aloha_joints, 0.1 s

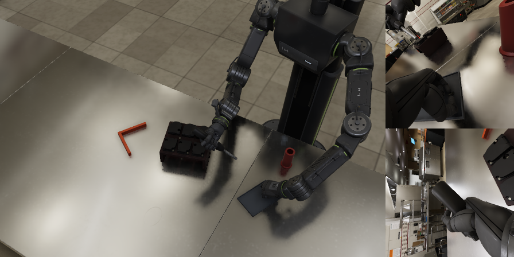R joints 37 -2 -31 77 -13 -31 162, 707 40 230, 67 68 30, 67 -39 -63, 0, tips 30 53 87, 17 30 59, 5 29 59, -8 25 55, -18 25 53. L joints 66 38 -88 48 125 -64 -81, 572 255 0, -12 -3 -99, -23 97 0, 3, tips 14 -28 90, 15 -51 92, 5 -36 62, -9 -34 55, -18 -33 50. Torso joints 688. Base. Camera 1339 598 1326, -45 -46 -76, -71 71 0
[1.159, 0.662, -1.528, 0.834, 2.177, -1.123, -1.415, 0.04, 0.014, -0.028, 0.090, 0.015, -0.051, 0.092, 0.005, -0.036, 0.062, -0.009, -0.034, 0.055, -0.018, -0.033, 0.050, 0.645, -0.042, -0.547, 1.344, -0.225, -0.539, 2.833, 0.00, 0.030, 0.053, 0.087, 0.017, 0.030, 0.059, 0.005, 0.029, 0.059, -0.008, 0.025, 0.055, -0.018, 0.025, 0.053, 0.688, 0.000, 0.000, 0.000]

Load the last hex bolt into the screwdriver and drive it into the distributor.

[1.156, 0.656, -1.526, 0.824, 2.178, -1.124, -1.421, 0.03, 0.014, -0.028, 0.090, 0.015, -0.051, 0.092, 0.005, -0.037, 0.062, -0.009, -0.034, 0.055, -0.018, -0.033, 0.050, 0.648, -0.041, -0.550, 1.344, -0.219, -0.545, 2.830, 0.00, 0.028, 0.056, 0.085, 0.018, 0.038, 0.048, 0.005, 0.038, 0.050, -0.008, 0.037, 0.043, -0.019, 0.035, 0.039, 0.689, 0.000, 0.000, 0.000]
